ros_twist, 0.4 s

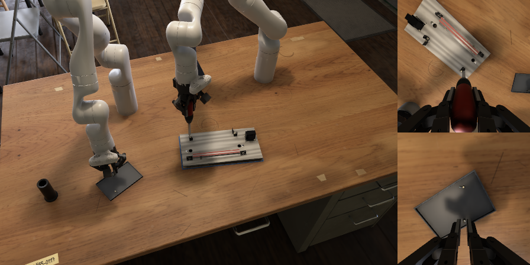R 398 -445 51, 0 0 -100, -9 -100 0, 11. L 329 -125 204, 2 1 -100, 50 -87 0, 32. Camera 1155 -357 1109, -60 20 -77, 31 95 0

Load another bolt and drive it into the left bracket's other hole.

right_twist: {linear: {x: 0.003, y: -0.001, z: -0.016}, angular: {x: 0.00, y: 0.00, z: 0.05}}
right_gripper: {position: 0.011}
left_twist: {linear: {x: 0.003, y: 0.010, z: -0.029}, angular: {x: 0.01, y: 0.00, z: 0.00}}
left_gripper: {position: 0.000}
